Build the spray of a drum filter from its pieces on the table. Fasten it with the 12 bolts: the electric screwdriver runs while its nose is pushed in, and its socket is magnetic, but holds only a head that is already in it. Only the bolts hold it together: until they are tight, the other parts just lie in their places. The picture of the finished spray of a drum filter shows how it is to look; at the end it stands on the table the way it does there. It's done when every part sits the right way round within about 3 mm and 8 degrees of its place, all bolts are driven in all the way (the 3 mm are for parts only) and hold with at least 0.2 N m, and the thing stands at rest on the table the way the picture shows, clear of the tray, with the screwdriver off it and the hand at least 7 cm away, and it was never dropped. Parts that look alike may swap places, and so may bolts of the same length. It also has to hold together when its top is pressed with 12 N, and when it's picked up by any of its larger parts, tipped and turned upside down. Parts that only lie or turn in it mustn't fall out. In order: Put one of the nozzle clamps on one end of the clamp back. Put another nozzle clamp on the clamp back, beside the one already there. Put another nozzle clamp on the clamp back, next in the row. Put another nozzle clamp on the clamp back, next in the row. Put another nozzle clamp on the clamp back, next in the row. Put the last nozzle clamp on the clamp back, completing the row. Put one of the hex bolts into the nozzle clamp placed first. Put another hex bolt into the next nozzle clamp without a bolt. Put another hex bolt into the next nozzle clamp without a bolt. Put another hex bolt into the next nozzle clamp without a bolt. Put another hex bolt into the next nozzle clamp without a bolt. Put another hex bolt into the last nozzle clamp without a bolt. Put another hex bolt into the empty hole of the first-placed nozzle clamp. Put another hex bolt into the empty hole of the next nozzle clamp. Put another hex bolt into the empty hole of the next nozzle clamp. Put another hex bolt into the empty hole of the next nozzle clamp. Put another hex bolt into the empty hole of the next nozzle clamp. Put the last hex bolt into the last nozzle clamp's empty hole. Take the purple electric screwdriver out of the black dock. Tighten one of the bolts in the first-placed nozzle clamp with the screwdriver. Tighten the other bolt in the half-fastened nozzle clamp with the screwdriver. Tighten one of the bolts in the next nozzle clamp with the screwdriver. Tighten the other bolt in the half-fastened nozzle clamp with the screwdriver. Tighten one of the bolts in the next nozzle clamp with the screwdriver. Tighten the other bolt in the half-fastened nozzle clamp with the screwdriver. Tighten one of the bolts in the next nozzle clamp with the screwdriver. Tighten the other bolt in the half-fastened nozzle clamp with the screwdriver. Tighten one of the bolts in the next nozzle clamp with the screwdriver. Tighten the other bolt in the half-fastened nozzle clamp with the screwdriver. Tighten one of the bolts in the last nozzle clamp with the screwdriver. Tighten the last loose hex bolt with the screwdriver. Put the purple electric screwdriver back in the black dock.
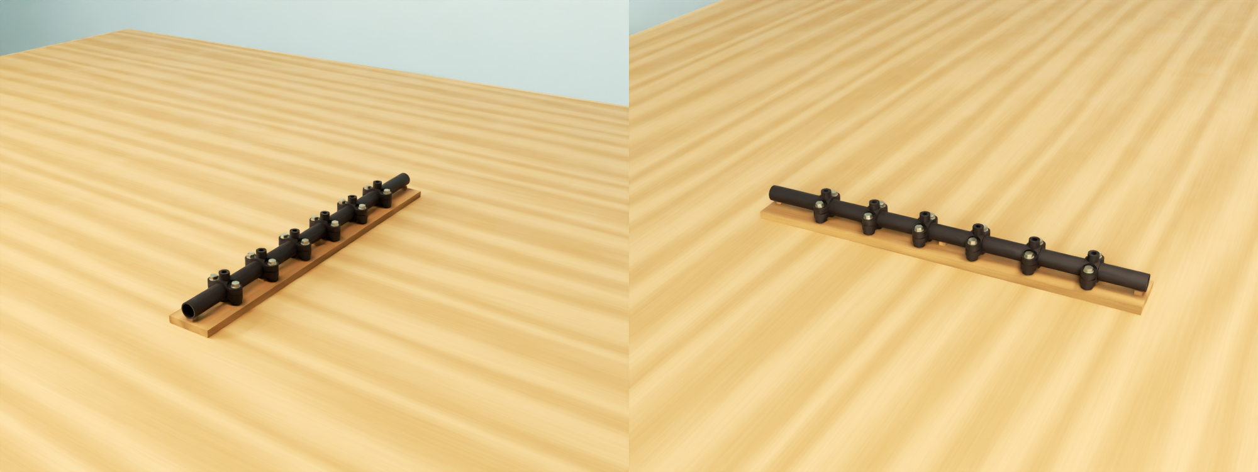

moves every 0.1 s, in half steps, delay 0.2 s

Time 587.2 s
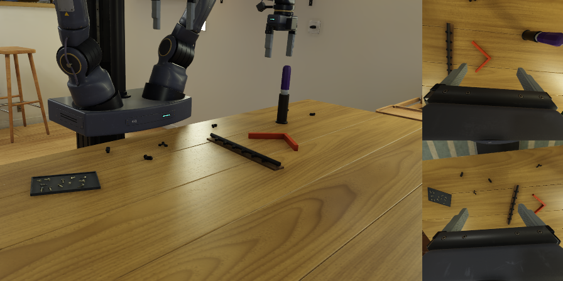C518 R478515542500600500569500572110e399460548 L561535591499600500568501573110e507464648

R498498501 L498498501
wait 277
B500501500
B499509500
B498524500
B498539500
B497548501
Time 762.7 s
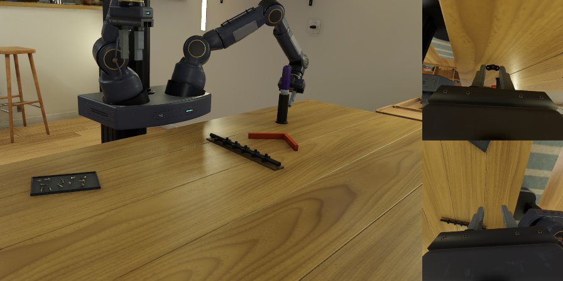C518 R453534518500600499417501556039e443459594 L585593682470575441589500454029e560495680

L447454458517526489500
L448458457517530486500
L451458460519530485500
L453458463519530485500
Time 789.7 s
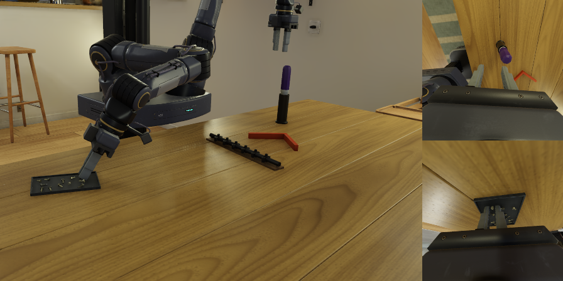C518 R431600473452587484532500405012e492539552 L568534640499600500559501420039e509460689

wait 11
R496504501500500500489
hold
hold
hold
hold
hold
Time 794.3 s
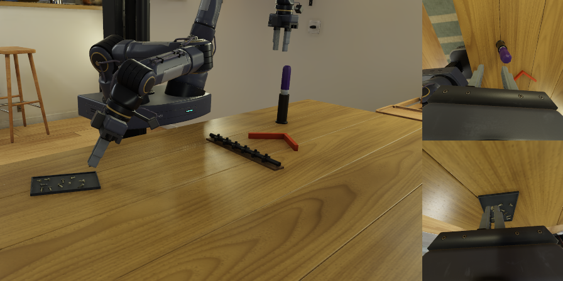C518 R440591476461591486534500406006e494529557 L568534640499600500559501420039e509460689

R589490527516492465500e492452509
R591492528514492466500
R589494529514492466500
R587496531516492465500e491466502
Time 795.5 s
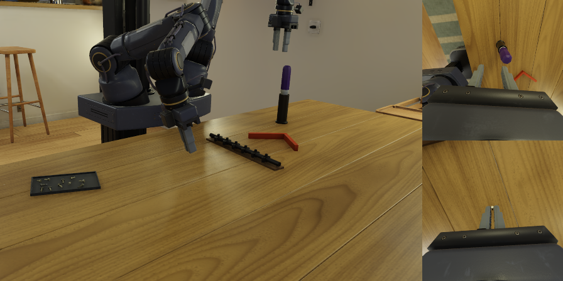C518 R499588497534592520551500414006e489509559 L568534640499600500559501420039e509461689

R583498532518492468500e494512479
R585500530521492468500
R587508531519492470500
R578516528514494476500e502534483
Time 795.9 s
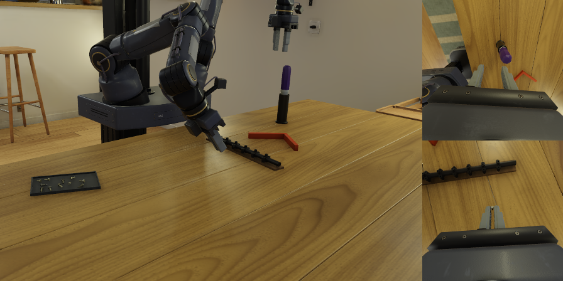C518 R519588504552578535556500417006e487511554 L568534640499600500559501420039e509461689

R568520525510498484500
R549518517507500492500
R527512509
R511508507499500498500
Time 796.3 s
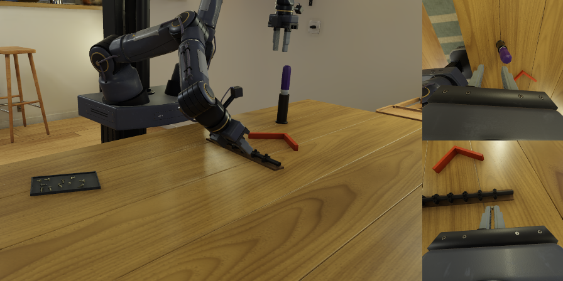C518 R536592510562565545559500420006e488517552 L568534640499600500560501420039e509461689

hold
hold
hold
hold
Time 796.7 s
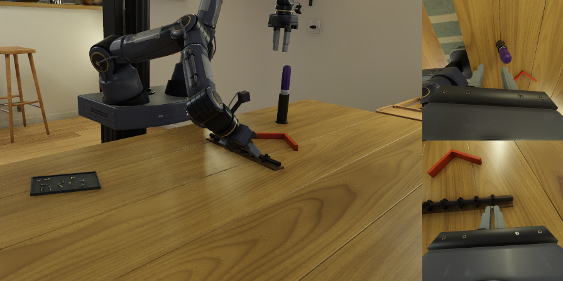C518 R538593511562564545559499420006e488518552 L568534640499600500559501420039e509461689

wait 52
R501498502
R504498502
R506498505
R506500508
R507500509
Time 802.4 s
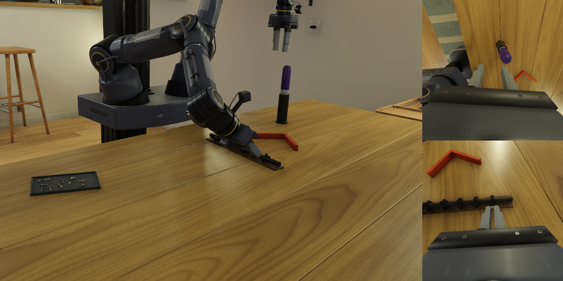C518 R540593511562564545559499420006e488518552 L568534640499600500559501420039e509461689

R507500509
R508500507
R506500505
R506500505
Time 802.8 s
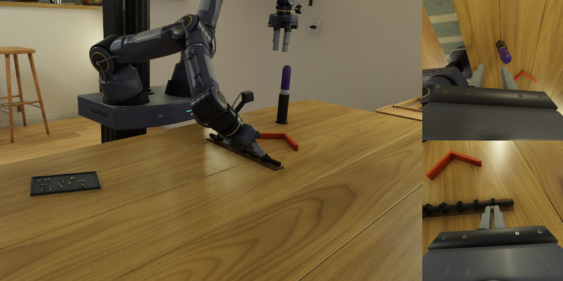C518 R542593513562564545559499420006e489518553 L568534640499600500559501420039e509461689

R508502507e506510505
R504504505
R502504503
R501504502
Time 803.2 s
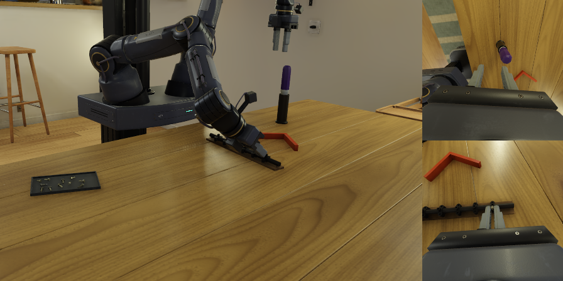C518 R543594514562564545560499420006e490519555 L568534640499600500559501420039e509461689

R498506501
hold
R498502501
hold
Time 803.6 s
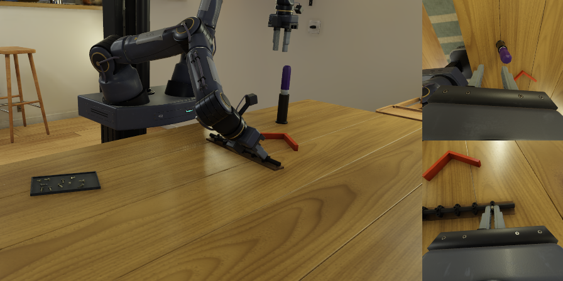C518 R544595514562564545559499420006e490520554 L568534640499600500559501420039e509461689

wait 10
R497500500
hold
hold
hold
hold
hold
R498500501
hold
R496500501
hold
R497500500
hold
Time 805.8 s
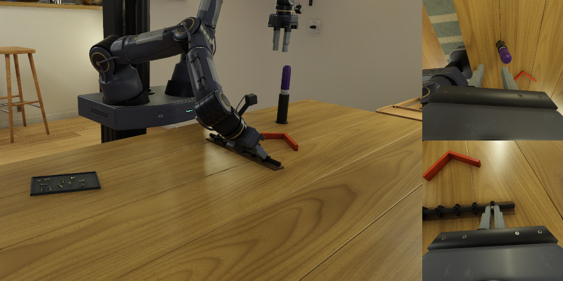C518 R543595514562564545559499419006e490520554 L568534640499600500559501420039e509461689

hold
hold
R498500501
hold
hold
Re424436425
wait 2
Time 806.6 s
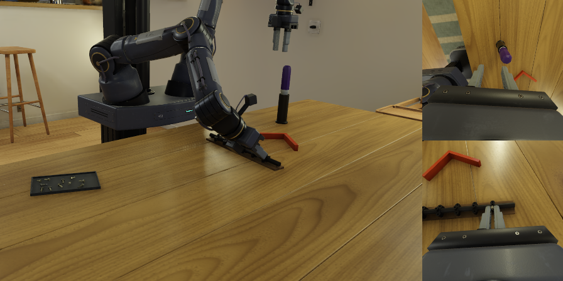C518 R543596514563563545559500419007e486516550 L568534640499600500559501420039e509461689

hold
hold
hold
R500498500
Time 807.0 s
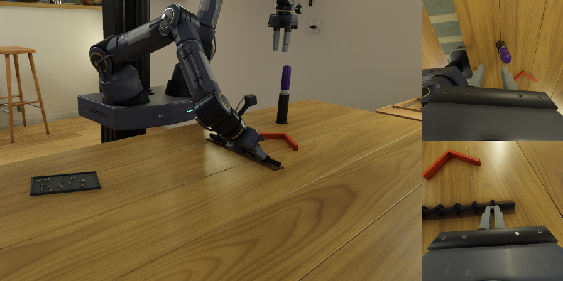C518 R543596514562564545559499420006e481511545 L568534640499600500560501420039e509461689

R500500500
R500504503
R498504501
R498506501
hold
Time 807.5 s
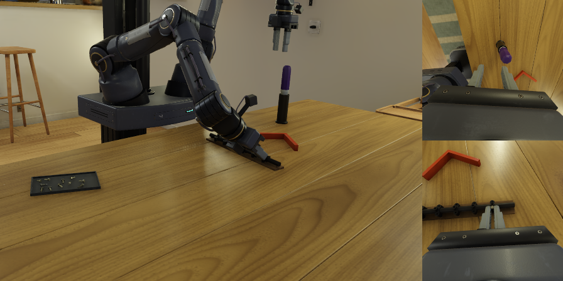C518 R544596514562564545559499419006e480512545 L568534640499600500559501420039e509461689

hold
hold
hold
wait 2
R500504503
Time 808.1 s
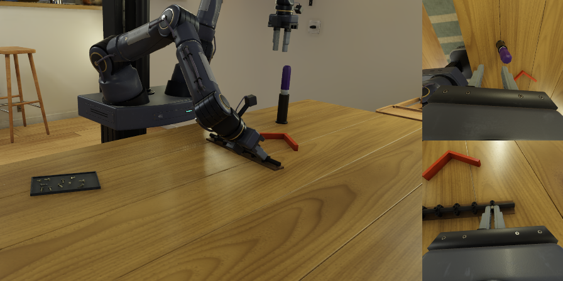C518 R543596514562564545559499420006e480512545 L568534640499600500559501420039e509461689

hold
hold
hold
hold
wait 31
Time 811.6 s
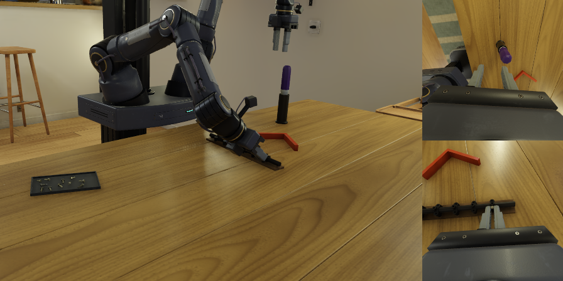C518 R544597514562564545559499419006e481512545 L568534640499600500559501420039e509461689

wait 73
R498498501500500500514
R498498501500500500505
hold
hold
hold
hold
R497496500
R497490500
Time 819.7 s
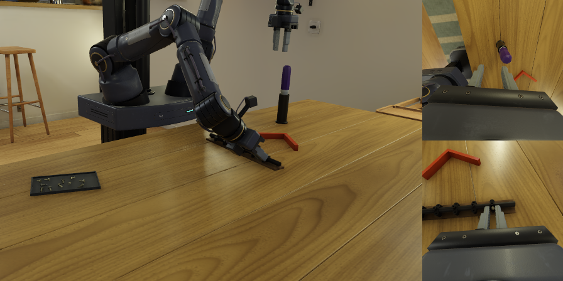C518 R544597514562564545559499420011e481512545 L568534640499600500559501420039e509461689

R496482498
R493476498
R486472495
R474474490498502501500
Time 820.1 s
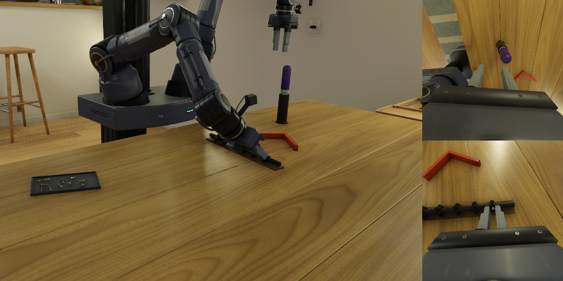C518 R543594514562564545559499419011e480510545 L568534640499600500559501420039e509461689

R457478480495506506500
R433484473491512515500
R422490472488518520500e492456522
R425496469486520524500
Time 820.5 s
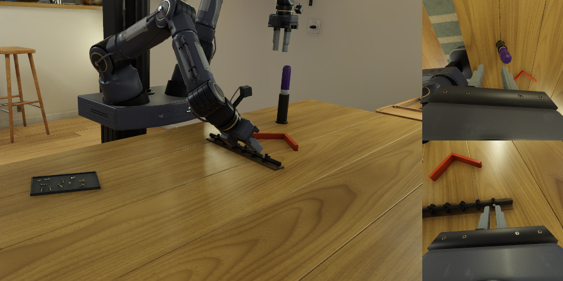C518 R536589510561568541556499417011e476502547 L568534640499600500559501420039e509461689

R428498470487520525500
R427498468488522527500
R427498468489522529500e508482529
R429498471489522529500
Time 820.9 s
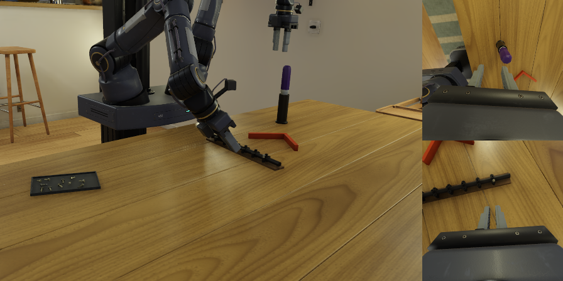C518 R520589504553581525543500410011e475494552 L568534640499600500559501420039e509461689

R429500471489522529500
R431500473491520527500
R431500473492520529500
R432500472495522529500e521516514
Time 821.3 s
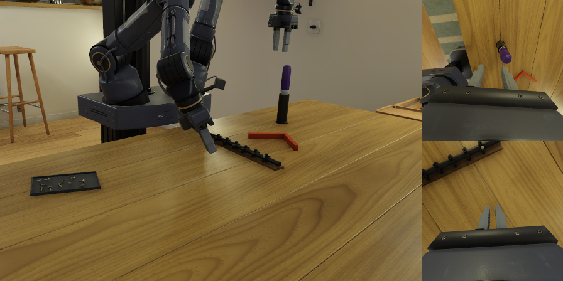C518 R504588497537592510527500404011e477492557 L568534640499600500559501420039e509461689

R430500469495522529500
R427500471496522531500
R425498472498522530500
R425498469499520528500
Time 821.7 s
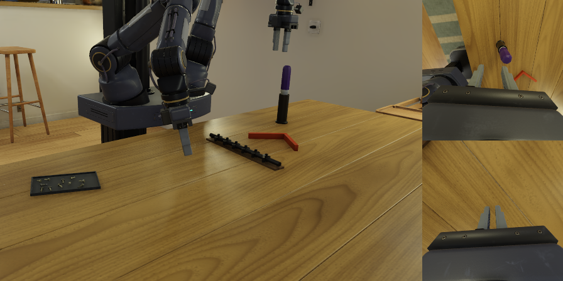C518 R489589490517599502511500401011e481496559 L568534640499600500559501420039e509461689

R426500467499520528500e516540482
R427504468501522530500
R428504470503522530500
R427502471503522530500
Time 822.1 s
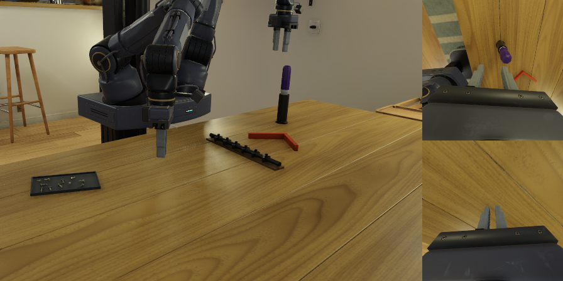C518 R473589483495600500495500400011e484503555 L568534640499600500559500420039e509460689

R428502473505522529500
R428504473507522528500
R429506471507520528500
R425508469507522528500e475564446
